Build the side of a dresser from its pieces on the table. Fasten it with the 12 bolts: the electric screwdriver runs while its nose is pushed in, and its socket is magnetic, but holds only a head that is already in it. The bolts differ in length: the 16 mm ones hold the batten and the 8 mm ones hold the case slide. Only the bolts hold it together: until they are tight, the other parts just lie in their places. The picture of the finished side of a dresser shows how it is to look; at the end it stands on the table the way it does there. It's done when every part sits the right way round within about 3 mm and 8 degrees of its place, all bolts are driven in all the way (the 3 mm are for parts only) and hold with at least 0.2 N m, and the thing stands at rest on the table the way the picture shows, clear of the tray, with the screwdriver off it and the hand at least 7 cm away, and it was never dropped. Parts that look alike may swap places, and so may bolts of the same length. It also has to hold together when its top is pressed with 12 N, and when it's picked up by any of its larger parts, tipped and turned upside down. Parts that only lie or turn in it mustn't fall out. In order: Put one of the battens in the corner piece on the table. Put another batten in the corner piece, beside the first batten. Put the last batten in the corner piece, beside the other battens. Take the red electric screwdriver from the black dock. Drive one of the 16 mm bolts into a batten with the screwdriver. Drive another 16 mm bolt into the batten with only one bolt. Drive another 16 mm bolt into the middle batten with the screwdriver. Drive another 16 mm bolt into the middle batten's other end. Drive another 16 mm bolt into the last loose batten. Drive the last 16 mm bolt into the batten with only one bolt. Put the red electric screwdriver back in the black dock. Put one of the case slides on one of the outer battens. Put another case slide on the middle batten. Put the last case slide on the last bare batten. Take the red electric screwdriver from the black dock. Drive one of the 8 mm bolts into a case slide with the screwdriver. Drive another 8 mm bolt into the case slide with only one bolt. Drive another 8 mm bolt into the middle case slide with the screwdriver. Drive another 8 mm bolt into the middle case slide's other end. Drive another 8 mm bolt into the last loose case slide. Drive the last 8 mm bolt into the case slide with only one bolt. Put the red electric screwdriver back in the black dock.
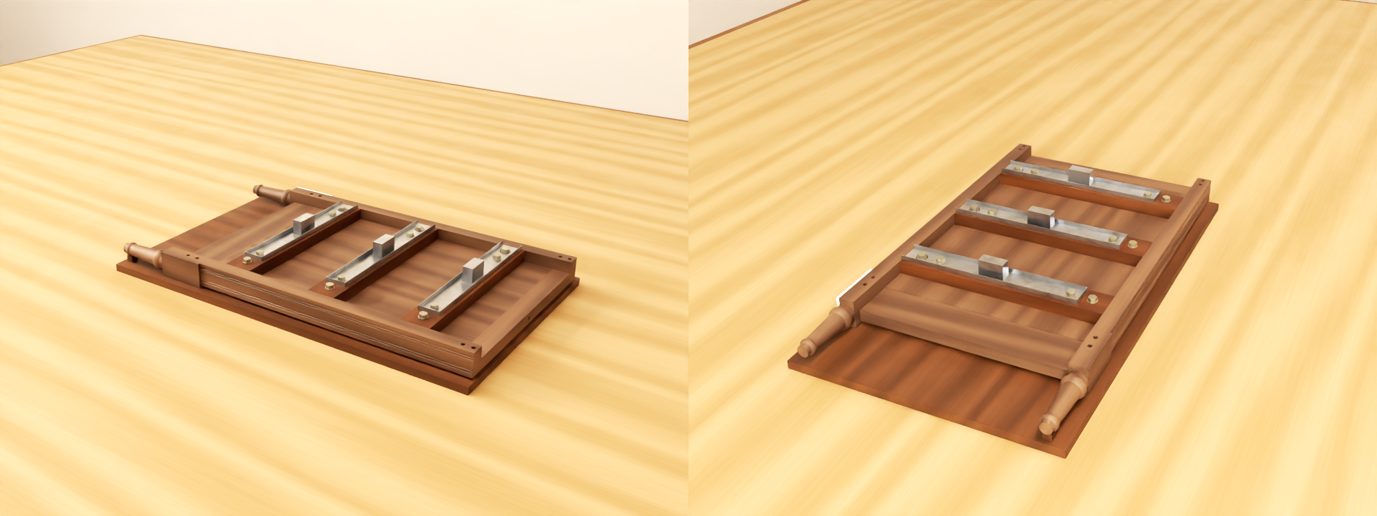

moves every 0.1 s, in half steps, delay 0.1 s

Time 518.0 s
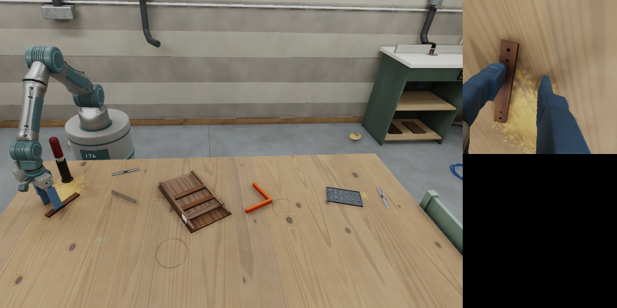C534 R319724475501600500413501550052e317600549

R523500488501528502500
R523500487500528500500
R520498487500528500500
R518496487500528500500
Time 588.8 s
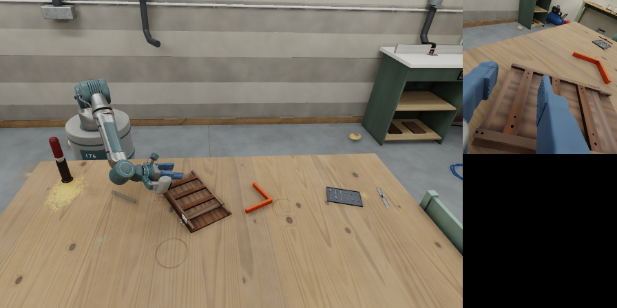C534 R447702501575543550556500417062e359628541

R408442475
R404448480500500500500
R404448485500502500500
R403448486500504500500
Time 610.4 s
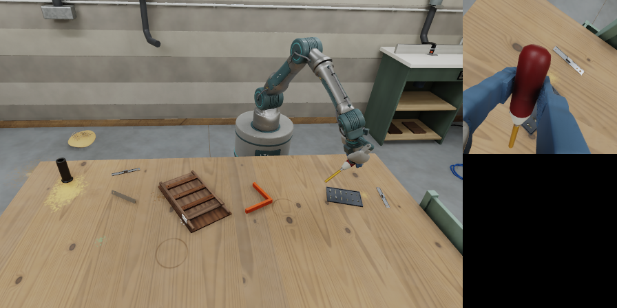C534 R646691511541590516537499407032e584590578

B502538500
B501533500
B501529500
B501524500
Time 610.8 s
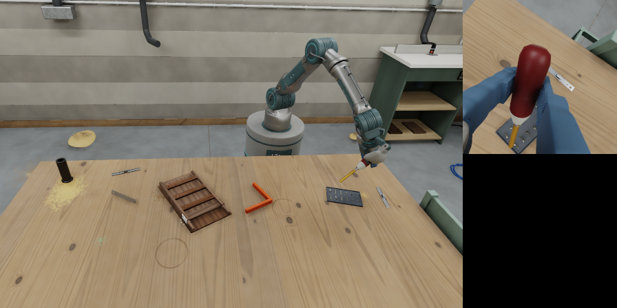C534 R660691511541590516537499407032e599590579

B501520500
B501515500
B501510500
B500505500
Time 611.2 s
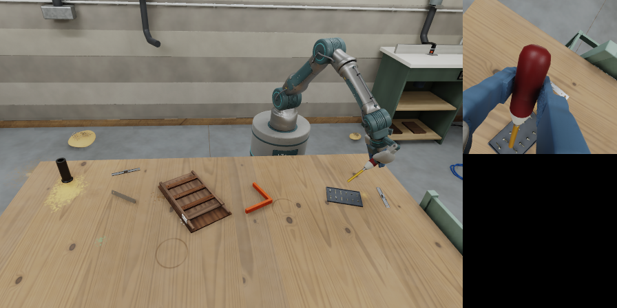C534 R667691512541590516537499407032e605590579

hold
hold
hold
hold
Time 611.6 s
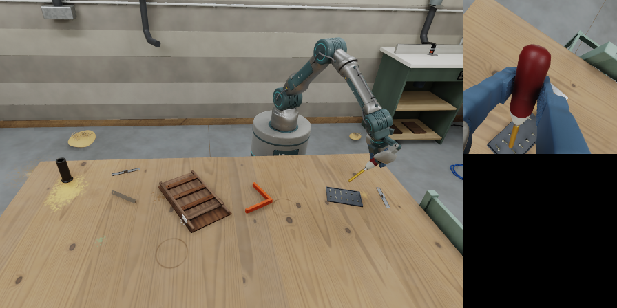C534 R667691512541590516537499407032e606590579

hold
hold
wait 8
R502498505
R510504513500498500500
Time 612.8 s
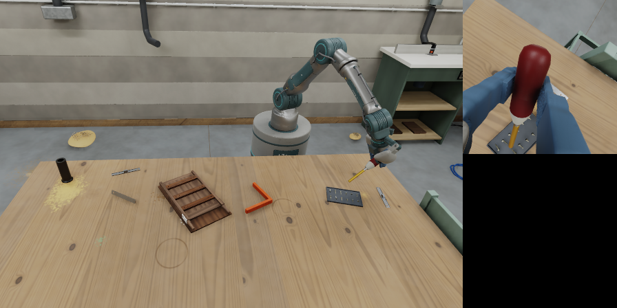C534 R667691512541590516537499407032e606590579

R515514517
R512520513500498500500
R507516509
R502506505
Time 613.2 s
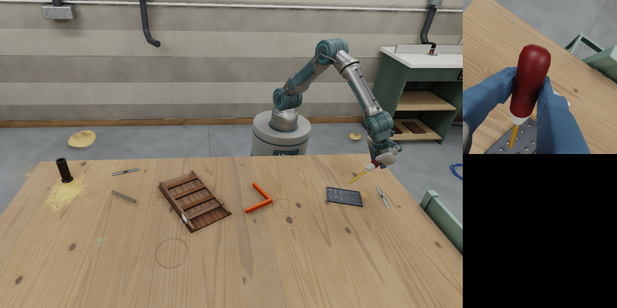C534 R671695514541590516538499407032e608591579

hold
R497496501
hold
hold
hold
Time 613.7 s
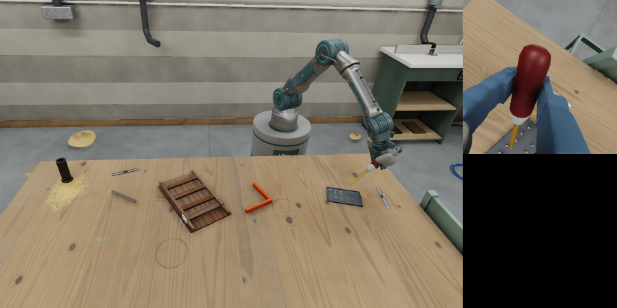C534 R671696514541590516538499407032e608591579

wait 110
R496492500503500499500
R489480496506500496500
R481468488511500494500
R471454482521500487500
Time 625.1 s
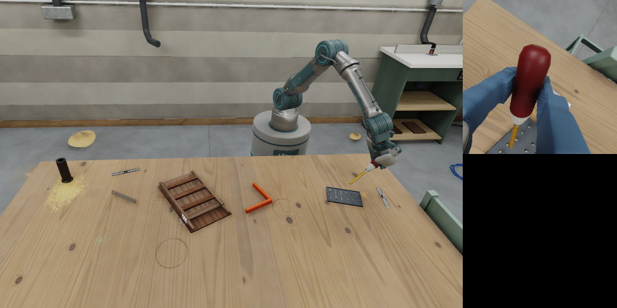C534 R670694513543588519538501407032e607591578

R461448473526502480500
R446446463528502471500
R434446457529502465500
R421450456527502459500
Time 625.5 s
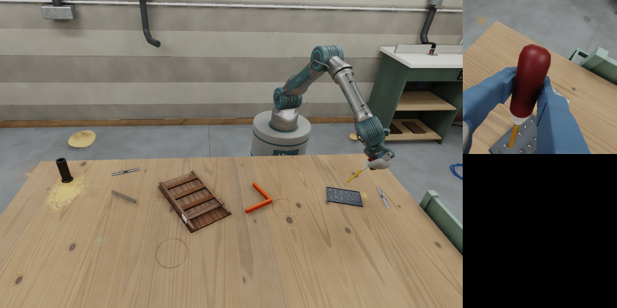C534 R661684507556576533538512408032e601595571

R413454459523502458500
R407464463518504455500
R405472467514504454500
R406482475508506451500
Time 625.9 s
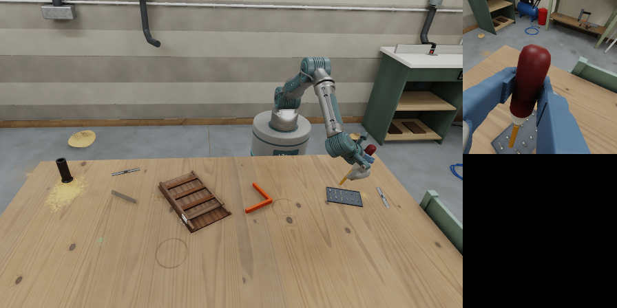C534 R643676498577549541540514409032e588604559

R409492483505506452500
R422504489502506460500
R442514494500504468500
R466522499499502480500
